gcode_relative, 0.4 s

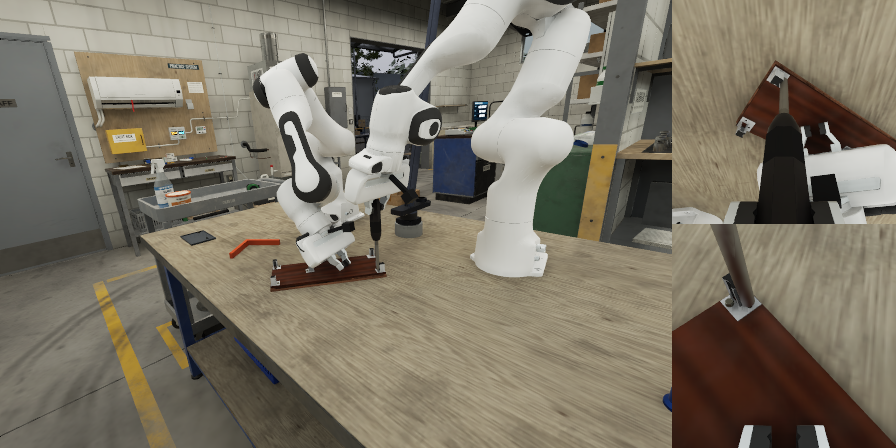R 381 54 791, -16 66 -73, 97 26 3, 14. L 331 137 956, -1 -25 -97, 100 0 0, 28. Camera 923 667 1168, -62 -72 -30, -74 67 -7

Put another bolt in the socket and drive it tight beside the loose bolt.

T2 G91 G1 X-0.3 Y0.2 Z-2.4 A0.0 B0.0 C0.0 S0.0
